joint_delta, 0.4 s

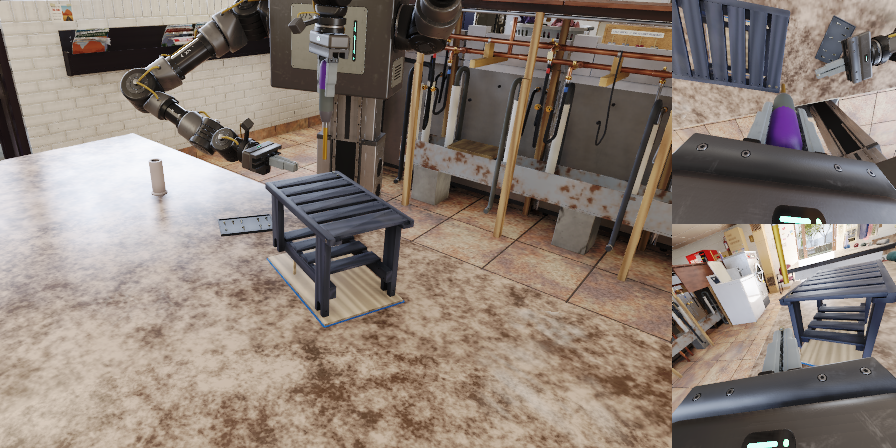R joints 52 42 -109 119 19 3 -136, 367 2 184, 17 98 -9, 99 -17 0, 2. L joints 127 18 -101 125 -68 27 -26, 403 103 394, 3 -3 -100, -71 -71 0, 33. Torso joints 782. Base. Camera 1478 518 624, -85 -30 -44, -35 94 3

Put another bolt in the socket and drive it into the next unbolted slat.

R499499500498500501500498 L485369538462524486608467
